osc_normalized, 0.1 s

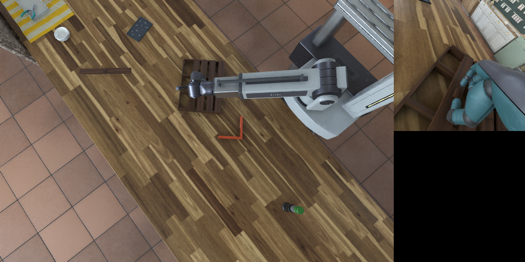R 403 -460 50, 4 -2 -100, -72 -70 -1, 13, tips 17 25 104, 17 70 105, 6 35 82, -8 31 73, -17 31 65. Base. Camera 726 7 1434, -12 -17 -98, -78 62 -2

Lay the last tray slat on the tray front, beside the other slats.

[-0.001, 0.002, 0.057, 0.000, 0.000, 0.000, 0.83, 0.003, 0.009, -0.006, 0.004, -0.012, -0.006, 0.001, -0.005, -0.014, 0.000, -0.004, -0.014, 0.000, -0.002, -0.010, 0.000, 0.000, 0.000]
